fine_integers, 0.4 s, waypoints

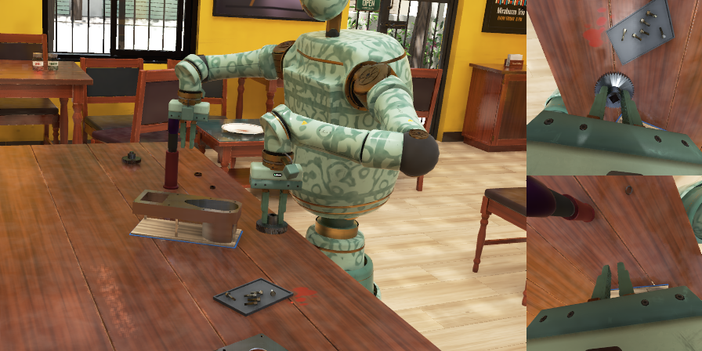R 404 -202 932, 0 0 -100, -90 43 0, 13. L 378 330 901, -1 0 -100, 95 -31 -1, 25. Base. Camera 1018 1610 1423, -41 -87 -29, -91 41 8
40434,-20235,93164,-16798,26538,-49,1322,37778,32979,90095,-25438,-18373,96,2458,0,0,0

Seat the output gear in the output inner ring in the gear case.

40399,-20268,93163,-16790,26529,-11,1322,38618,23151,91850,-28771,-12661,216,60,1,41,1
